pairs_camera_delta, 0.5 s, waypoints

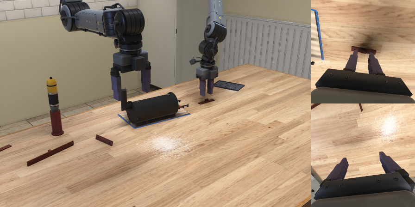R -71 -35 1094, 1 93 38, 77 -25 59, 94. L 237 -53 1702, 1 93 37, 84 -21 50, 33. Base. Camera 647, -1 -93 -38

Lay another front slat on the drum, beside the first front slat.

L: position x=+0 y=+27 z=+15 rotation rx=+1.2 ry=-0.2 rz=+0.4
